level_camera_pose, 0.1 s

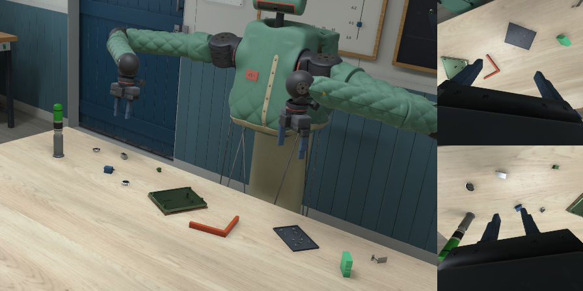R -329 686 2099, -7 99 -13, 89 1 -46, 44. L 285 587 1605, 0 100 0, 43 0 -90, 110. Base. Camera 898, 3 35 94, 100 -9 0
R418672775493599487589501454044 L571647651500600500543500410110 B500500500

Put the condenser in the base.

R420684782489598481578497438044
